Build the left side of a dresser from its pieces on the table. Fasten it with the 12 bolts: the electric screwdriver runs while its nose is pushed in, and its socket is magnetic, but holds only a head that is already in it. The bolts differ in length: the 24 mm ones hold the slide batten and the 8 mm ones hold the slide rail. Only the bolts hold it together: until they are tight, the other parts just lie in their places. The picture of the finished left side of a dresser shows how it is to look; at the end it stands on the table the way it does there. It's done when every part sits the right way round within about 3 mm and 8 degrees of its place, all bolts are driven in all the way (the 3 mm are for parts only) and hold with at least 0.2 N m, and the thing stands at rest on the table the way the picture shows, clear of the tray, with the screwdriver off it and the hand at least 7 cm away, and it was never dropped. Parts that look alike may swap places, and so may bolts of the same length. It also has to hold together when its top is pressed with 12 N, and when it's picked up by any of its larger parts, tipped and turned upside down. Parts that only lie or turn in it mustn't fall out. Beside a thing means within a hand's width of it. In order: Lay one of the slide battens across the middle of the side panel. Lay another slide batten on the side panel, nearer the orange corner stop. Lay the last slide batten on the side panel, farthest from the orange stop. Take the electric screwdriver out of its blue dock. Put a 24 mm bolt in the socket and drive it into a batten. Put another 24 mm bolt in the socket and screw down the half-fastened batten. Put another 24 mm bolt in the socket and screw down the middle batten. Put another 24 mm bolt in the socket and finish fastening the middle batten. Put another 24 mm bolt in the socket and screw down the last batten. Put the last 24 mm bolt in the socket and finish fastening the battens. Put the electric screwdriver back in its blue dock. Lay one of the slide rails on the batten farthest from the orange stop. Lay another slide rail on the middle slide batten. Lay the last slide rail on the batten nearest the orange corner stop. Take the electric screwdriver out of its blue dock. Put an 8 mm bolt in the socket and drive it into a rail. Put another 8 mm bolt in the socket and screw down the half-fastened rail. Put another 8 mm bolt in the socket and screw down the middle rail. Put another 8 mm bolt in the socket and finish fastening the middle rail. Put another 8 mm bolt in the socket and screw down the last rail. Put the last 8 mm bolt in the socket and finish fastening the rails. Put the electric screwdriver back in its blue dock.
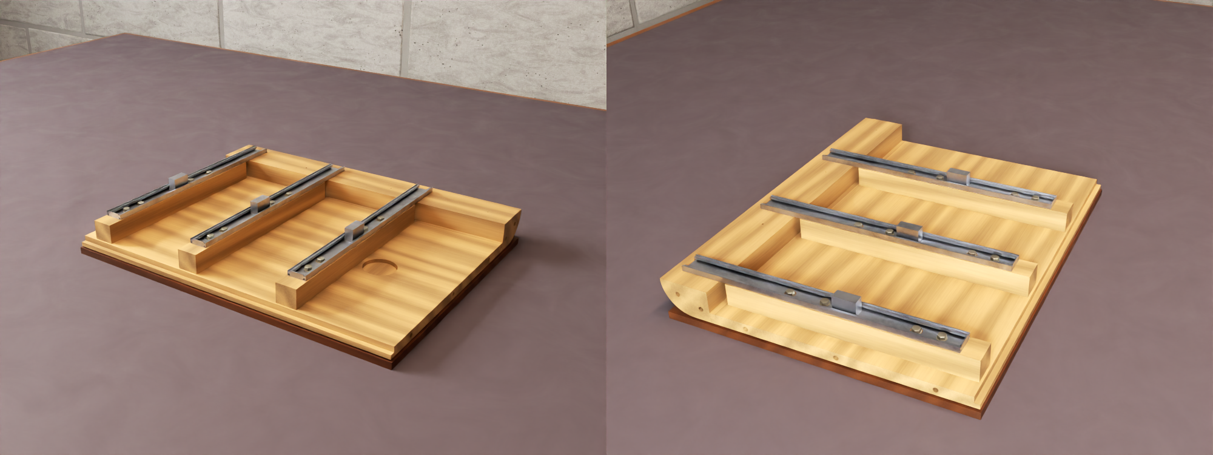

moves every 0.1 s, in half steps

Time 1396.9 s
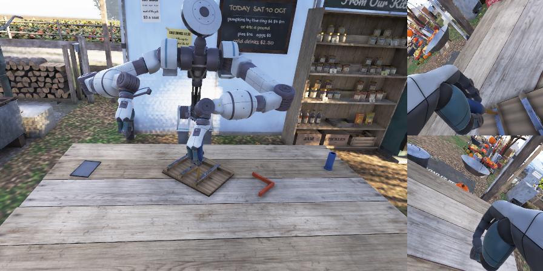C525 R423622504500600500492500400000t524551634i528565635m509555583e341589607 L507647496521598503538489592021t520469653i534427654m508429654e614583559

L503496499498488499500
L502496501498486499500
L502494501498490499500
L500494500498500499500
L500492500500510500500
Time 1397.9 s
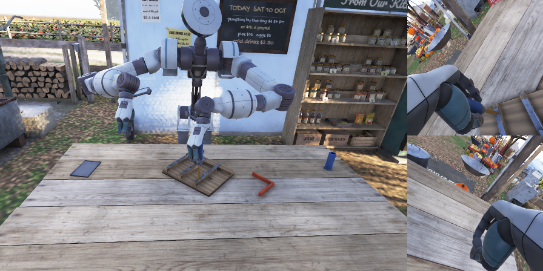C525 R423622503500600500492500400000t524551634i528565635m509555583e341589607 L507645496521598504535489593021t521469653i534426654m508428654e614583559

L501490498
L500494500
L502494501i497514494
L500496500
hold
hold
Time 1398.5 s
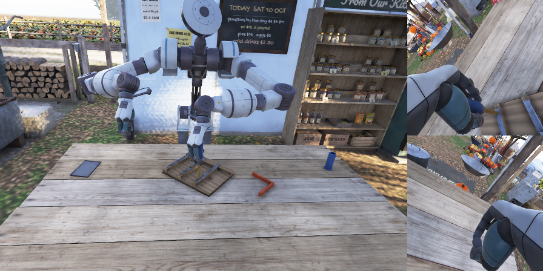C525 R423622503500600500492500400000t524551634i528565635m509555583e341589607 L507644496521598504533489594021t521469653i534426654m508428654e614582558

hold
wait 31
Lt503474492
hold
hold
hold
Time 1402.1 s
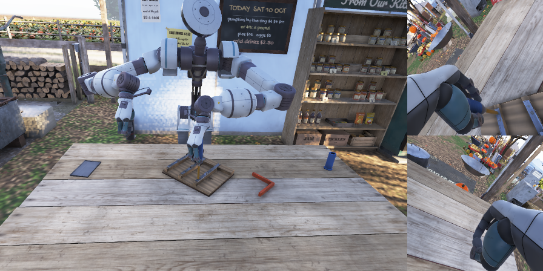C525 R423622503500600500492500400000t524551634i528565635m509555583e341589607 L507644496521598504533489594021t522468653i534426654m508428654e614582558

hold
hold
Lt502474492
hold
Li497515494
hold
hold
hold
hold
hold
hold
hold
hold
hold
hold
hold
Lt501474492
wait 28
L499494502
